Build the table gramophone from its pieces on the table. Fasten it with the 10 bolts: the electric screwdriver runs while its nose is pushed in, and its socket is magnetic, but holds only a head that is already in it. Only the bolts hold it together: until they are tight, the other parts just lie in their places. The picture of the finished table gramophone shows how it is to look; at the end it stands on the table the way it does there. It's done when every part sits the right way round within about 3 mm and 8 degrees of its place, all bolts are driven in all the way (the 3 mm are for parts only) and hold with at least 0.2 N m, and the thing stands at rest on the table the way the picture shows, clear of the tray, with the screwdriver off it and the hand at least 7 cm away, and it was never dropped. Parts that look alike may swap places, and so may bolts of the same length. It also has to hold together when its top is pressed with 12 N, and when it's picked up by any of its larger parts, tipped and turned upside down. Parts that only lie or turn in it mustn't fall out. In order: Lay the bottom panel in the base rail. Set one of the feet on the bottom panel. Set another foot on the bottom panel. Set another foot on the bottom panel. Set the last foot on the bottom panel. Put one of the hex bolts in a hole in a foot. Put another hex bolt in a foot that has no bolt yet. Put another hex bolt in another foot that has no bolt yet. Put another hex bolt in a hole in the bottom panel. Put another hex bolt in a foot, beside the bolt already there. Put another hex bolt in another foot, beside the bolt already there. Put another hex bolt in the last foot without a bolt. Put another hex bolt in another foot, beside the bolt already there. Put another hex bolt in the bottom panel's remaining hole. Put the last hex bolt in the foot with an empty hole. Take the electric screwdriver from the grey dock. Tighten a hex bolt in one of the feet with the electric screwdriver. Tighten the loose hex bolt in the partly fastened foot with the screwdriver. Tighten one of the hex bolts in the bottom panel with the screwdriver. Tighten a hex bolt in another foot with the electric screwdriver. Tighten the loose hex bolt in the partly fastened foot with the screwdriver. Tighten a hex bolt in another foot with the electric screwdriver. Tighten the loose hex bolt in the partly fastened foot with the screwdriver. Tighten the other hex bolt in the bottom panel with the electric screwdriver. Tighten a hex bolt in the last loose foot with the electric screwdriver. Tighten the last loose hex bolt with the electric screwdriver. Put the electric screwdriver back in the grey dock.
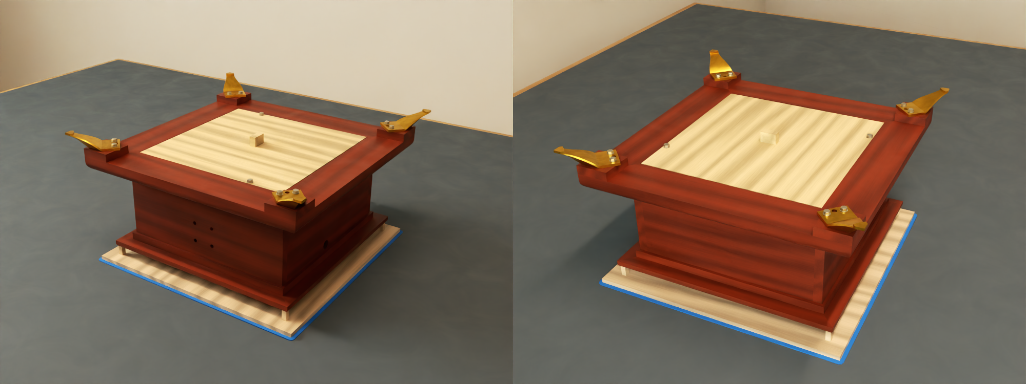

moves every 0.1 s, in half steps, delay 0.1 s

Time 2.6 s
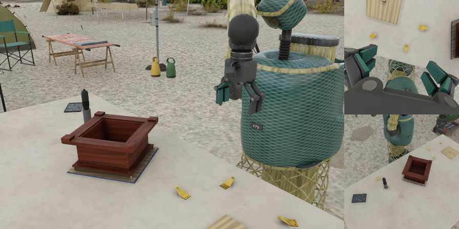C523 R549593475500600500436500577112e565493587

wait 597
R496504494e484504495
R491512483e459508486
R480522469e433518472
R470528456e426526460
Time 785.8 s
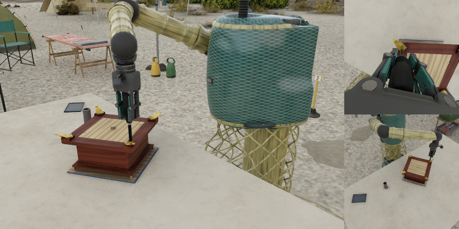C523 R462607500500600500413501550029e448530618

R500510500
hold
R500510500
hold
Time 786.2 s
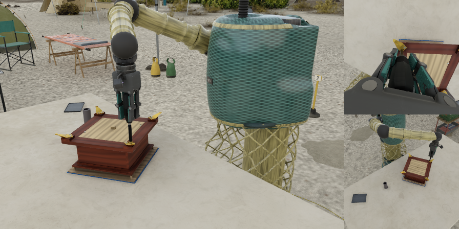C523 R462607500500600499413500550029e448530618

hold
R500510498
hold
R500512498
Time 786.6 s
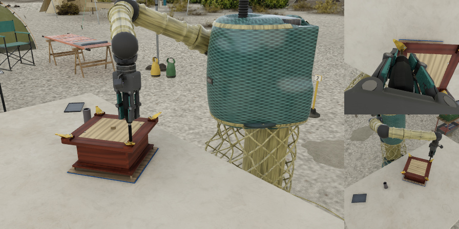C523 R462607500500600499413500550029e448529618

hold
hold
R500512500
hold
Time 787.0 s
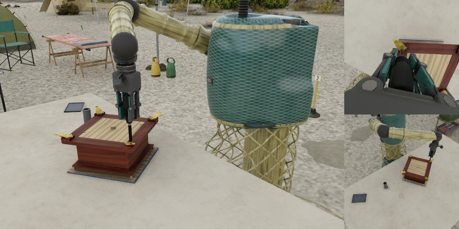C523 R462607500500600500413500550029e448530618

Re492512502
hold
hold
hold
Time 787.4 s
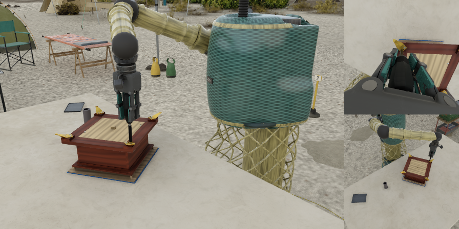C523 R462607500500600499413500550029e447530618

hold
hold
hold
hold
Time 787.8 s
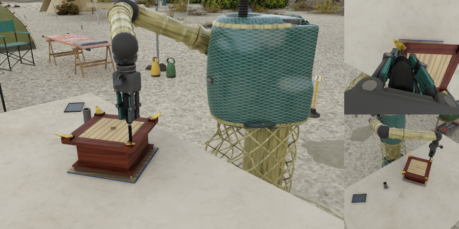C523 R462607500500600499413500550029e447530618

R500510500
hold
R500510500
hold
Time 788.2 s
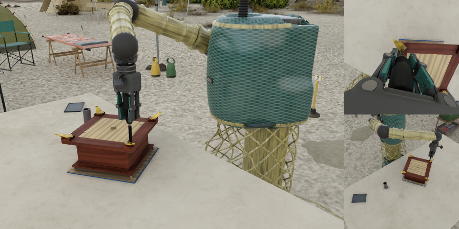C523 R462607500500600499413500550029e447530618

hold
R500510498
hold
R500512498
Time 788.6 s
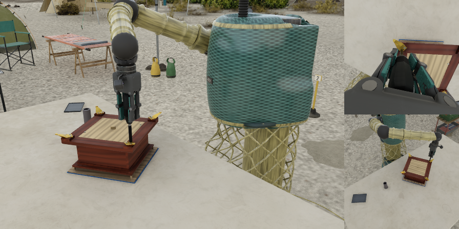C523 R462607500500600499413500549029e447530618

hold
hold
hold
hold
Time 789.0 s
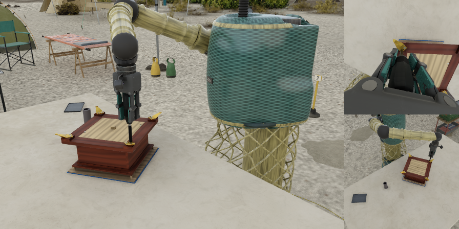C523 R462607500500600499413500550029e447530618

hold
hold
hold
hold
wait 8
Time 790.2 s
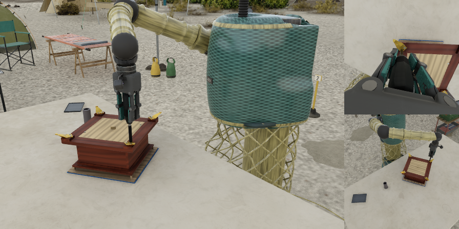C523 R462607500500600499413500550029e447530618

hold
hold
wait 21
R498506498
R498496498
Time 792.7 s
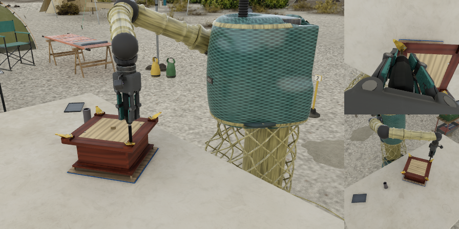C523 R462607500500600499413500550029e447530618

R500488498
R500484498
R500482500
R500482500
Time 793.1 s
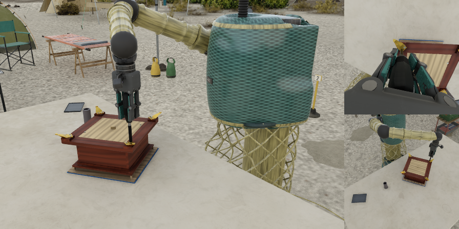C523 R462606500500600500413500550029e448529618

R500482502
R500474506e500494508
R503474526
R505484554
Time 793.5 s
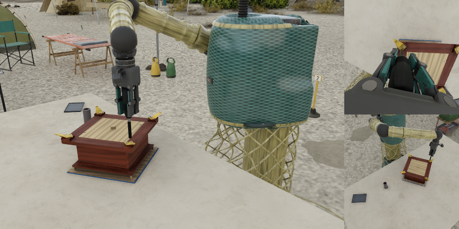C523 R461602500500600499413500550029e448527619

R506494580e478482573
R509502597
R509506605e475490593
R509508605
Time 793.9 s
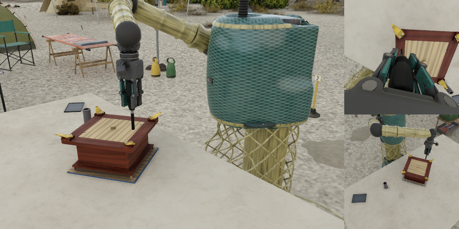C523 R463600516499600498413500550029e445523634

R507510593e482496581
R508510579
R505516554
R504518532
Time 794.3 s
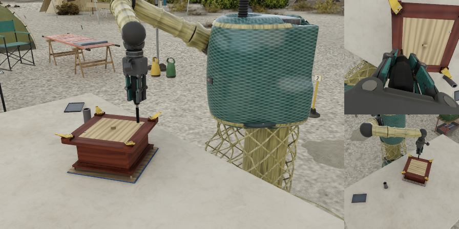C523 R465603536500600498413500550029e441522652

R503514516e493512512
R502506506
hold
hold
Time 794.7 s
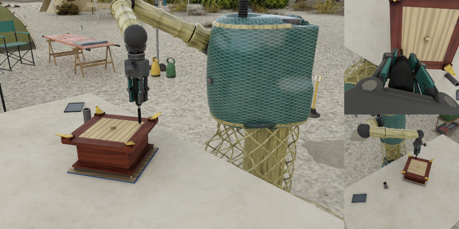C523 R466606541500600499413500550029e440523656

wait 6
R500498500
hold
hold
hold
hold
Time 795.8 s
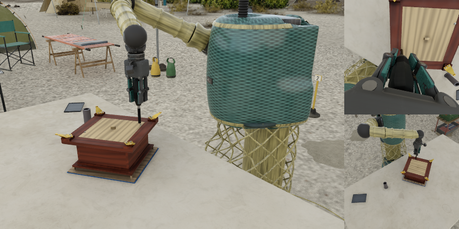C523 R466606541500600499413500550029e440523656

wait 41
R502500502
R503504510
R505506516
R503504512
R502504502
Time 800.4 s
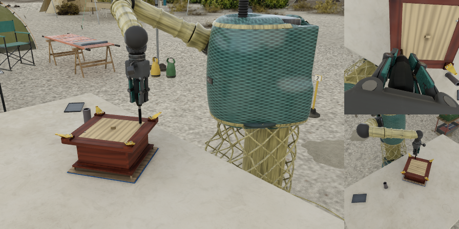C523 R466607543500600499413500550029e440523657

R500504498
R500504498
hold
R500502500
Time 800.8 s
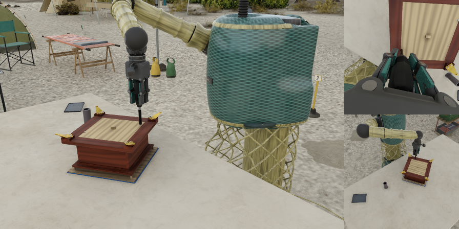C523 R466608543500600499413500550029e440523657

hold
R498502498
R498504498
hold
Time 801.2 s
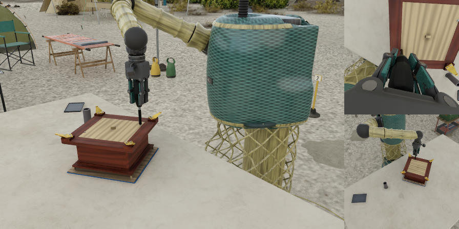C523 R466608543500600499413501550029e440523657

R500506500
R500508500
R500510502
R500512500
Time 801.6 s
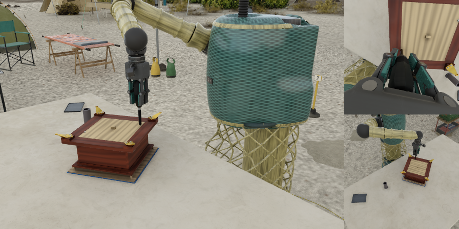C523 R466609543500600499413500550029e440524657

R500510500
R500510498
hold
R500508500
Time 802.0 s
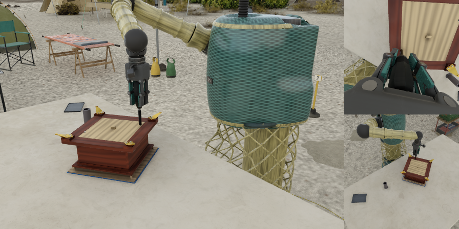C523 R466609543500600499413500550029e440524657

R500508500
hold
hold
hold
